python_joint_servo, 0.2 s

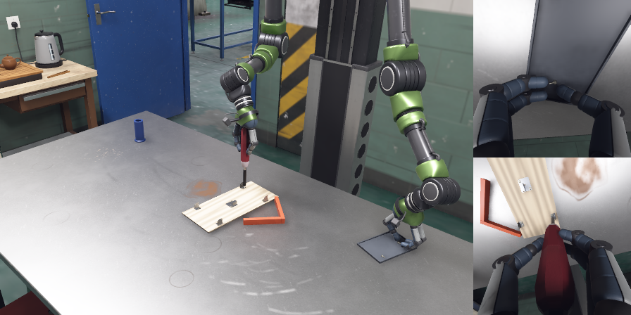R joints -16 -15 103 37 -69 113, 367 -73 166, 0 1 -100, -25 -97 -1, 19, tips 0 -18 145, 12 19 146, -12 17 146. L joints 56 15 39 14 -93 20, 277 468 4, -3 -2 -100, -18 -98 3, 12, tips 0 15 130, 12 -14 130, -12 -14 131. Torso joints 827. Base. Camera 1408 800 836, -67 -59 -46, -67 75 2
right.servo_j([-0.281, -0.264, 1.805, 0.638, -1.213, 1.980])
right.gripper.move(0.019)
right.move_thumb(0.000, -0.018, 0.145)
right.move_index(0.012, 0.019, 0.146)
right.move_middle(-0.012, 0.017, 0.146)
left.servo_j([0.982, 0.262, 0.682, 0.247, -1.628, 0.348])
left.gripper.move(0.012)
left.move_thumb(0.000, 0.015, 0.130)
left.move_index(0.012, -0.014, 0.130)
left.move_middle(-0.012, -0.014, 0.131)
torso.move(0.827)
base.move(0.000, 0.000, 0.000)

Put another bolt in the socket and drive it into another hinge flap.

right.servo_j([-0.276, -0.260, 1.805, 0.639, -1.219, 1.978])
right.gripper.move(0.004)
right.move_thumb(0.000, 0.000, 0.137)
right.move_index(0.012, 0.001, 0.139)
right.move_middle(-0.012, 0.002, 0.140)
left.servo_j([0.980, 0.267, 0.664, 0.245, -1.613, 0.346])
left.gripper.move(0.015)
left.move_thumb(0.000, 0.017, 0.132)
left.move_index(0.012, -0.014, 0.131)
